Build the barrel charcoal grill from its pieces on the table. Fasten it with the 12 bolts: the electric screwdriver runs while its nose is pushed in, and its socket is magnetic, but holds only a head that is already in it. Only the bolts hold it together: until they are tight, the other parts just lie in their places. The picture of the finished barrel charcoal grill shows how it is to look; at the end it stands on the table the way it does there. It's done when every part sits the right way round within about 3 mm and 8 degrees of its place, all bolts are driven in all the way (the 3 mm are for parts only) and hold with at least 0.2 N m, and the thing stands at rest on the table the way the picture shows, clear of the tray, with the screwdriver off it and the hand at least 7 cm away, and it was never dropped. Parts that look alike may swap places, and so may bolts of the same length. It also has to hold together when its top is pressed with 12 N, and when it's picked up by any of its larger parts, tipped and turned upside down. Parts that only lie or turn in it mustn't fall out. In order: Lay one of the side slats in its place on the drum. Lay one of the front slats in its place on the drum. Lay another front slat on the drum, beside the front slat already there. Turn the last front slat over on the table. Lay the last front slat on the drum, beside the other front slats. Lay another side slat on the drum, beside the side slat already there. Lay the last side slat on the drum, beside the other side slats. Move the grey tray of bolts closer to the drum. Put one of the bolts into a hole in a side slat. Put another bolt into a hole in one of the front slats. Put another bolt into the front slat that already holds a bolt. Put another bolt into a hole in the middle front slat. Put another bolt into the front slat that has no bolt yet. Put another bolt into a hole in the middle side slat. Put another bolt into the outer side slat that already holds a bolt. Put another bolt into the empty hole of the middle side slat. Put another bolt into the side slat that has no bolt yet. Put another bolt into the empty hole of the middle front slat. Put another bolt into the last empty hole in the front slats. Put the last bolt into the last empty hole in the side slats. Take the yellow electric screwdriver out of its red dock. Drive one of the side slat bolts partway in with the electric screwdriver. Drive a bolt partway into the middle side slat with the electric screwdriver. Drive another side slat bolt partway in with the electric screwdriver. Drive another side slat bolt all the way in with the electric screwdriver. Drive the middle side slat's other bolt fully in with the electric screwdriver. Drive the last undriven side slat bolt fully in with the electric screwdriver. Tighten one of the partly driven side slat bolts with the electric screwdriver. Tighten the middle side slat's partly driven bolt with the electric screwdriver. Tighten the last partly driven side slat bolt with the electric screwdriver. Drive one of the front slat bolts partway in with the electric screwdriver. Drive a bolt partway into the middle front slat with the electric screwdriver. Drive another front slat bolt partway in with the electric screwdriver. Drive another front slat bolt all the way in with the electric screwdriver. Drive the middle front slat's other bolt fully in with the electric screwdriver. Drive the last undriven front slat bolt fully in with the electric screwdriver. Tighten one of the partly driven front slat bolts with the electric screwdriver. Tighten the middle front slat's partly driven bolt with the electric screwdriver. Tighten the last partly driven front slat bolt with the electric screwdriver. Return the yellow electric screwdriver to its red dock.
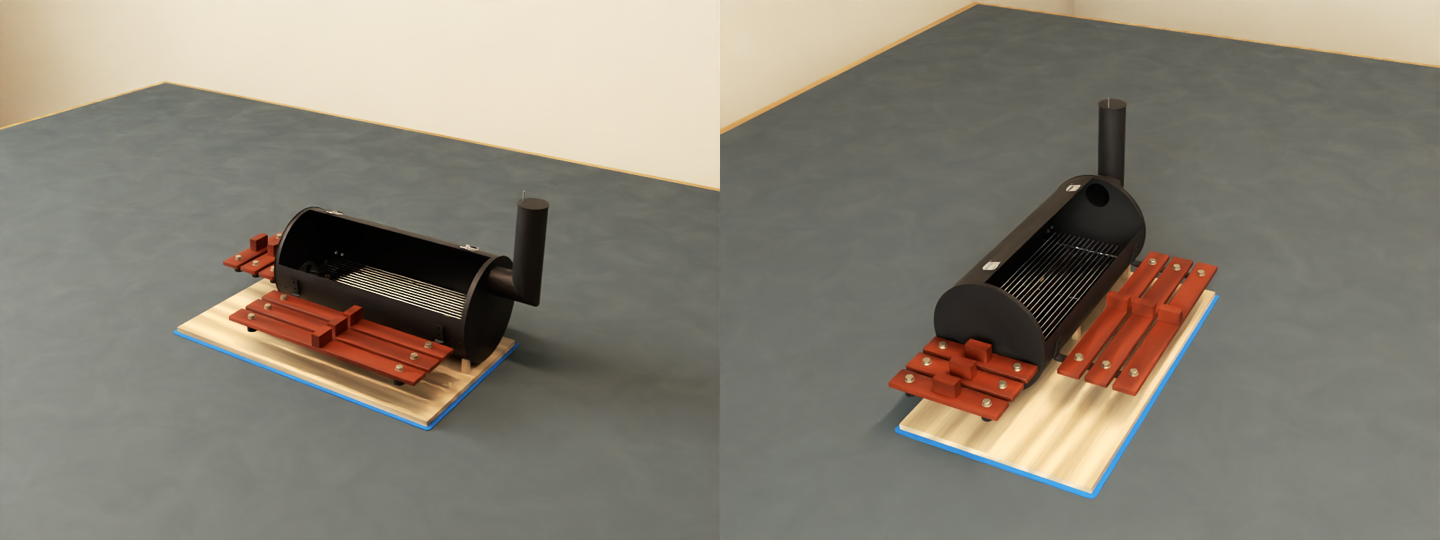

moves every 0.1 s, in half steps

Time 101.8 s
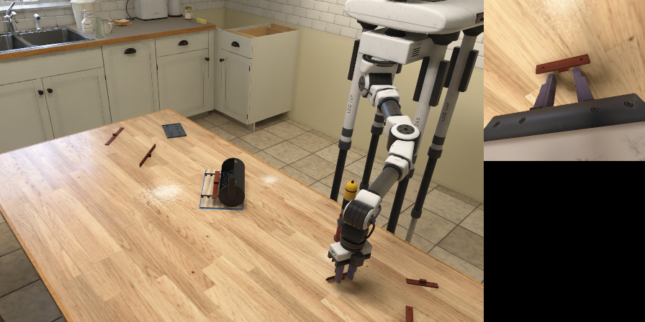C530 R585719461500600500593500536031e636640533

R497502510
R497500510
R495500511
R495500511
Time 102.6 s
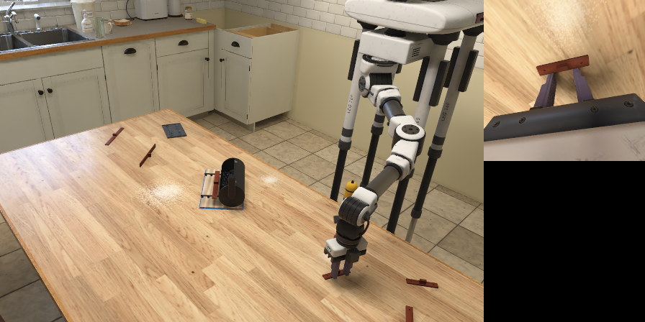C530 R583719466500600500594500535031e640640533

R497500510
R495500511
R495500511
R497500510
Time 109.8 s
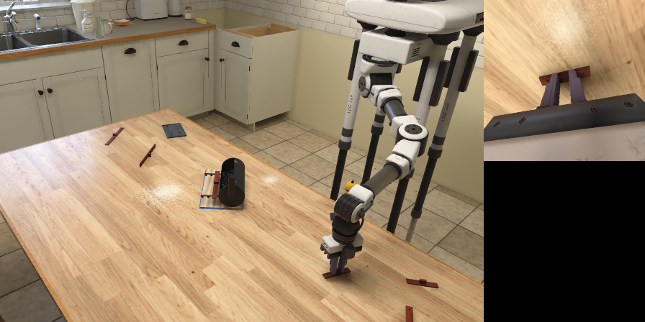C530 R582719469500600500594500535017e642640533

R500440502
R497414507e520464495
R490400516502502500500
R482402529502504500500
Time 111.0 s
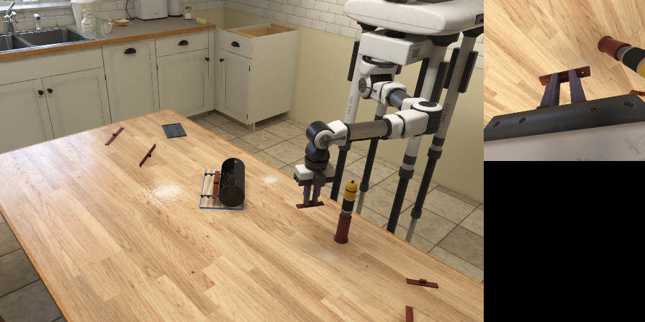C530 R561681505500600499597500525017e647620533

R446490592502508500500
R446490590502508500500
R446492590500506500500e459502498
R444494593500506500500
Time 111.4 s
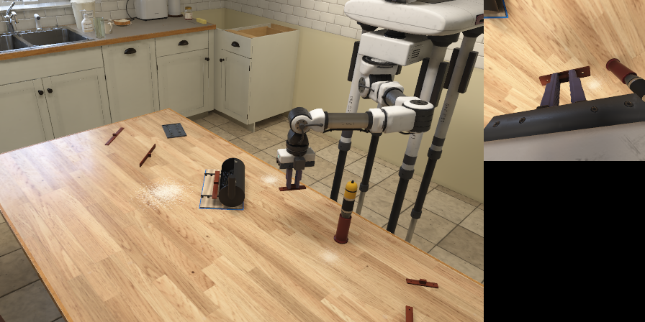C530 R549680525500600500598500520017e640619532

R447494594500506500500
R446494592500506500500
R448496592502506500500
R446498592502506500500
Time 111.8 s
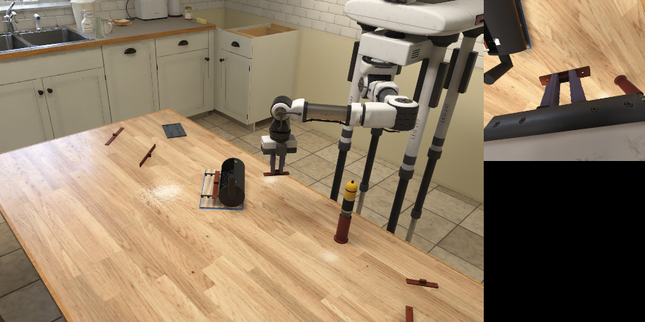C530 R538679544501600500599499516017e628618532

R446500592500506502500
R446500592500506502500
R446500590500506500500
R446500592500508500500
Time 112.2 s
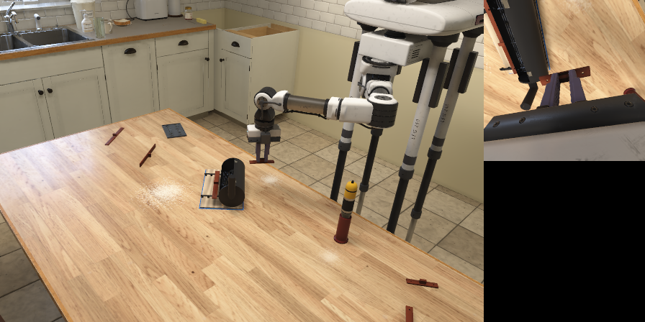C530 R527678561500600500599500512017e613617535

R446502592500508500500
R446502592502506500500
R446506592502506500500
R446510592500508502500e420514538
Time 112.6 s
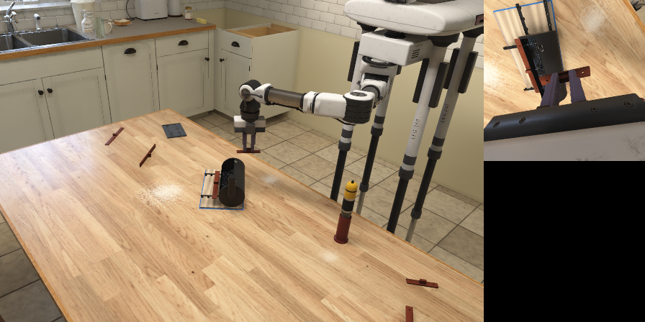C530 R516679581501600500600499507017e596617541

R444514591500508502500
R446522590500508502500
R455542579500508500500
R462558562500508500500
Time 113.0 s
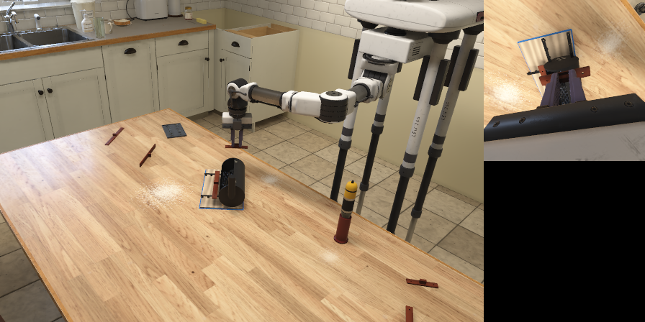C530 R504686601501600500600499500017e580621551

R479578535
R494588513500502502500
R500574502
R502548498
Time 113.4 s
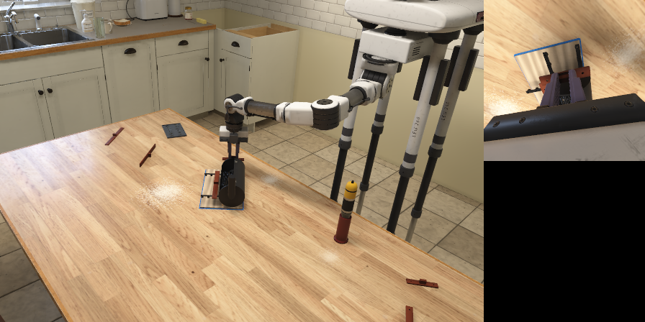C530 R502702604500600500600500499017e576629555

R502522498
R500508500
hold
hold
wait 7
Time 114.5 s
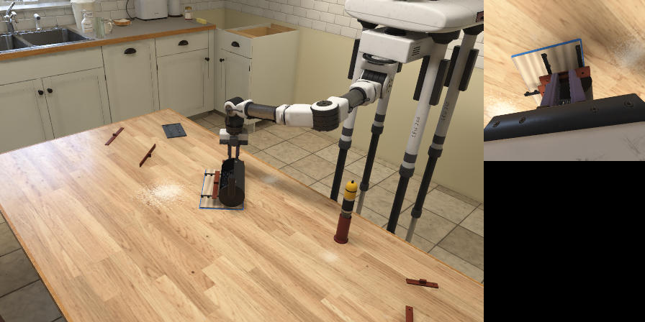C530 R502704604500600500600500499017e576631555

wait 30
R499504496
R501514490
R502522488502500500500
R503522490
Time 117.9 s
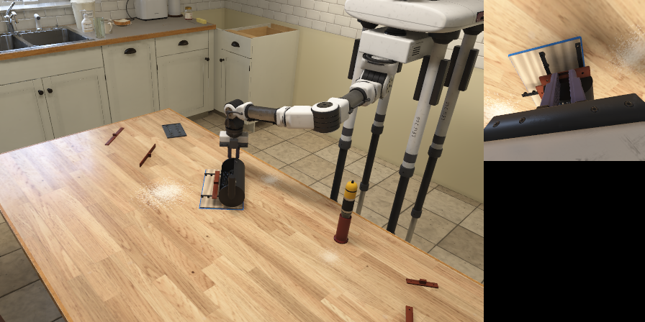C530 R502707603500600501600500499017e577632554

R501518494
R500516498
R498512500
R498506500
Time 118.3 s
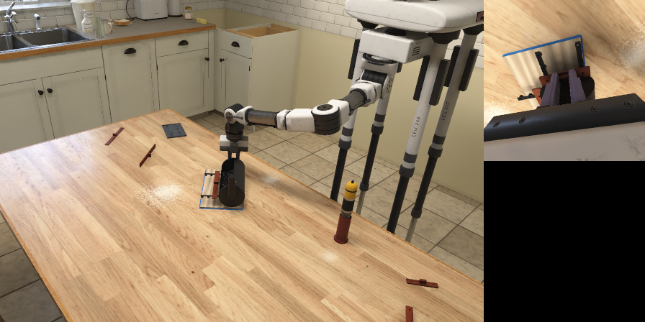C530 R502710602500600501600500499017e577634554

R500502500
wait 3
R500502500
hold
R500502500500500500514
R500502500500500500508
hold
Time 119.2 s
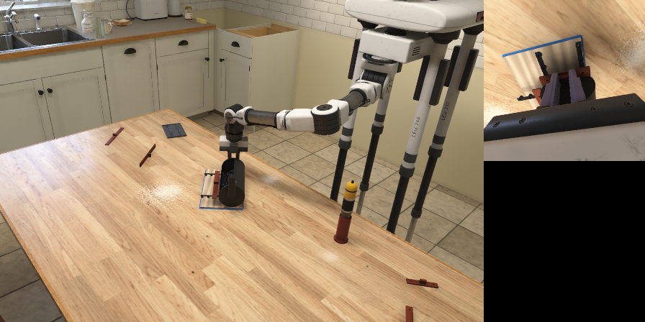C530 R502710602500600501600500499017e577634555

hold
hold
hold
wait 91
R500498500
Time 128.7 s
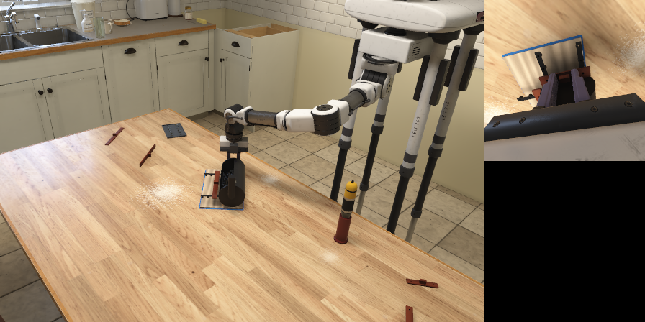C530 R502710602500600501600500499025e577634555

R500488500
R500472500
R500440498
R502410498
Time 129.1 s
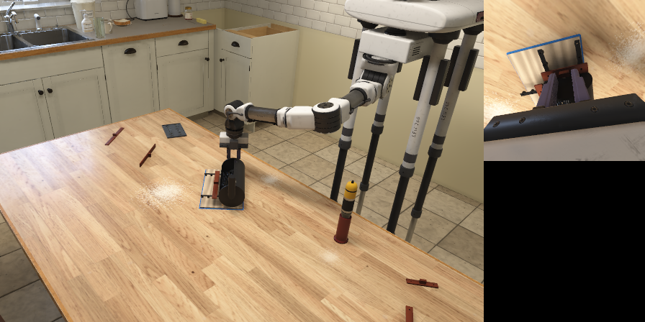C530 R502704602500600501600500499025e577630554

R507394493
R512392486500502498500
R525398476
R536404467500502500500
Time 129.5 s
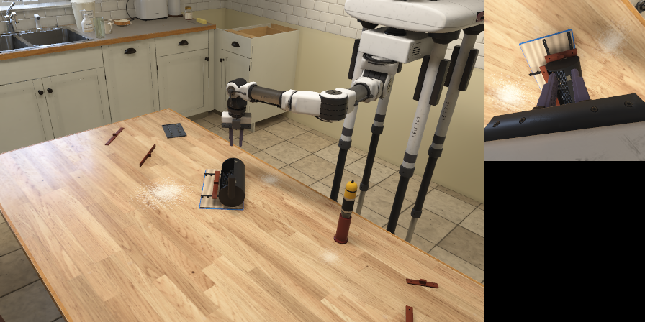C530 R505681599501600501600499498025e581618551

R548416453
R558428441500502500500
R565444434e577480459
R571456429500504498500
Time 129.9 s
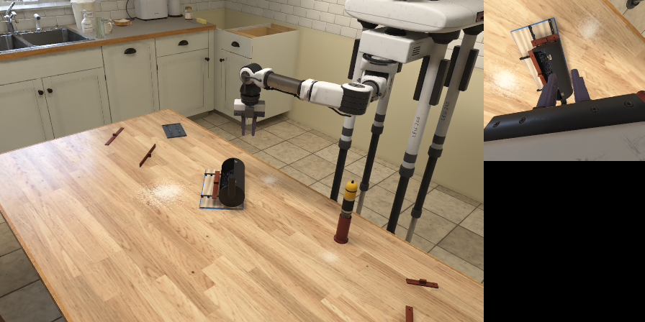C530 R517666587500600500600501496025e595611542

R574466427
R576470425500502498505
R576476423
R576482421500502500500
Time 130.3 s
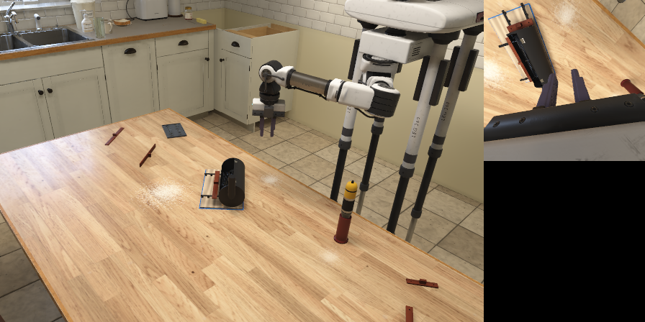C530 R533659572500600500600500495025e615609535

R576486423500504500500
R578488422
R578488422500502498500
R580490422
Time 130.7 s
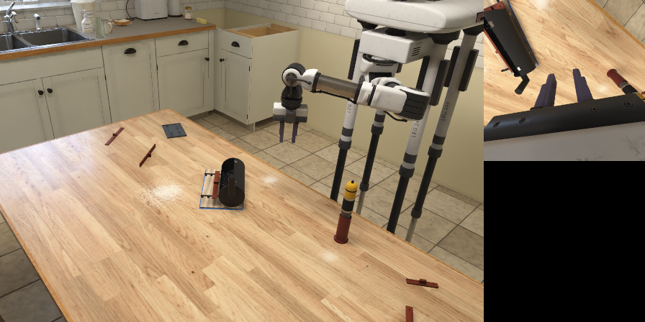C530 R550656555500600501600500492030e636609533

R580494422500502498500
R578496422500502500503
R578498422500502500500e585498514
R578500422e582480521
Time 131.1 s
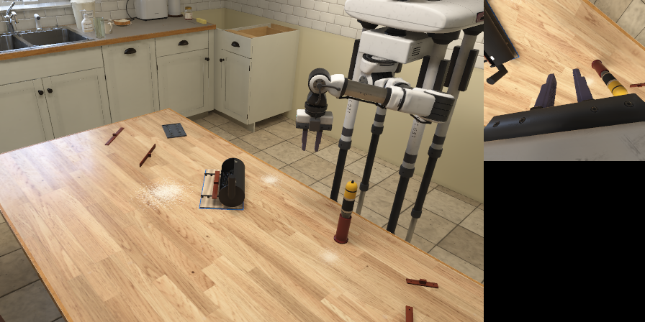C530 R567655539500600501600500491030e656610535

R578502422500502498500
R578502422500502500497
R578504420500502500500
R578504420
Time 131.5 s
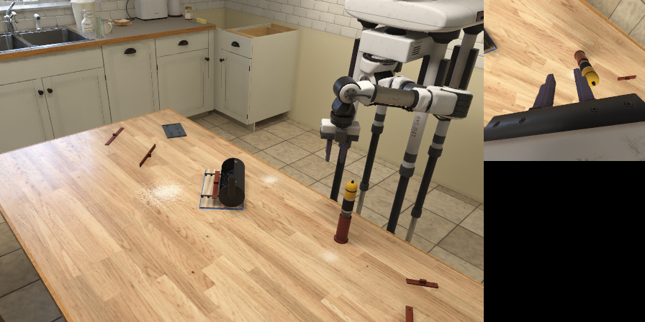C530 R584655522500600501599500489033e671610540

R578506422498502498507
R576506423
R576508423500504500500
R576510423
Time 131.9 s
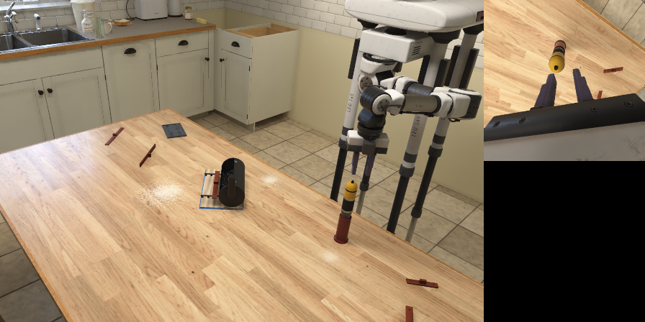C530 R600657505500600501599500488030e680612544

R576516423
R576518425498502498500
R576522425
R574524425498502500500
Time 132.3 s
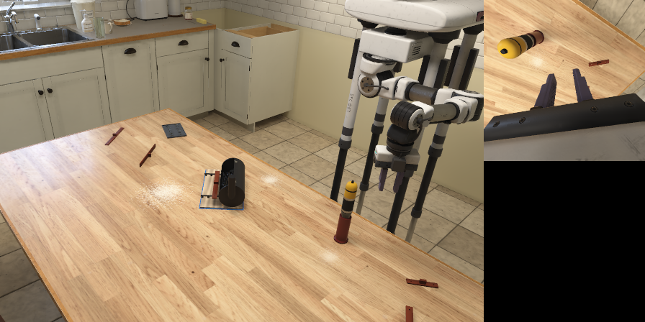C530 R617661489500600501599500486030e685614547

R572530425
R570538427498502500500
R569548432498504498500
R564558436
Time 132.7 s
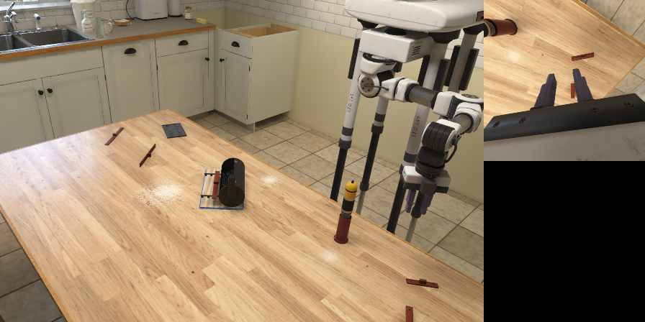C530 R632669474500600500599500484030e685618547

R553572444500502500500
R544586453500502500500
R533598465
R521604475498502500500
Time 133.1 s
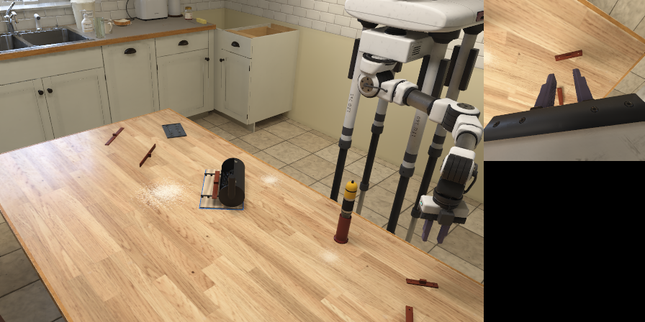C530 R642683465500600501598500483030e682626545

R510606484
R505602491
R501582496
R500558498
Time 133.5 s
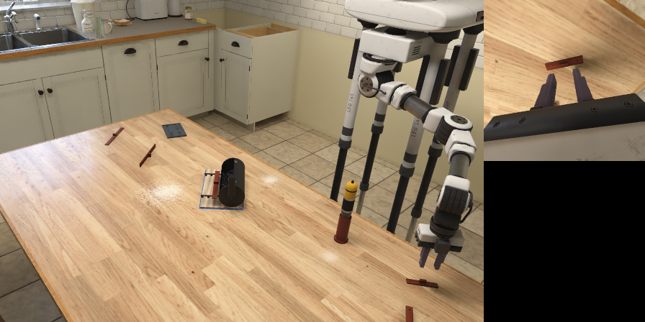C530 R645705462500600501598500482030e679636544

R500530500
hold
hold
hold
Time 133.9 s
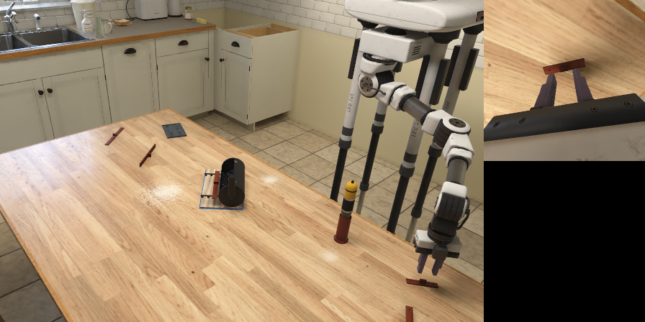C530 R645711462500600500598500482030e679638544

hold
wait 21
R500504500
R498516500
R498530500
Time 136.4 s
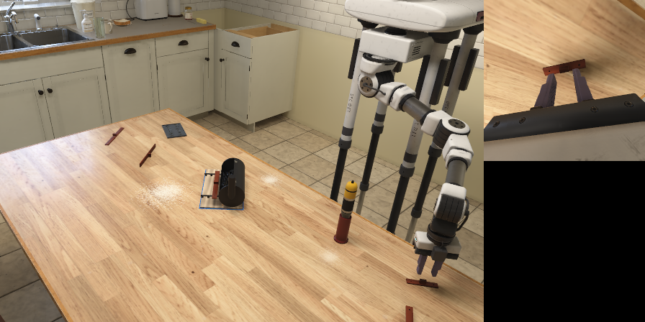C530 R644712462500600500598500482030e679639544

R498538500
R498538500
R498528500
R500518500
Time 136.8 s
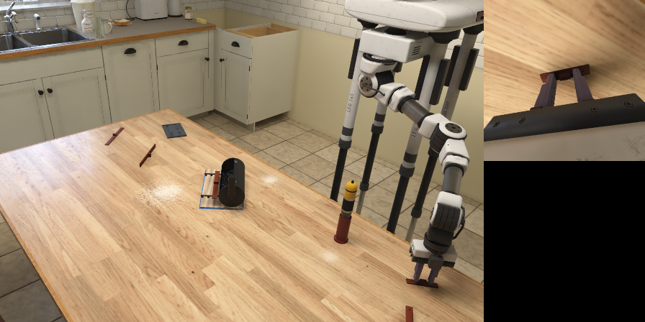C530 R644720462500600500598500482030e677642544

R500512500
R500508500
R500504500500502500500
Re502508502
